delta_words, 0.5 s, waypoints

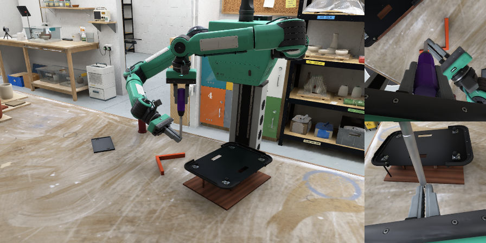R -13 523 1088, 77 45 -46, -51 0 -86, 4. L -1 358 1086, 0 100 4, -100 0 5, 29. Base. Camera 650, 0 38 92, 100 -1 0

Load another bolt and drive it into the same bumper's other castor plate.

R left 4 up 1 away 1 tipaway 0 open 7 L right 3 up 3 near 1 tipaway 0 close 29 B500500500
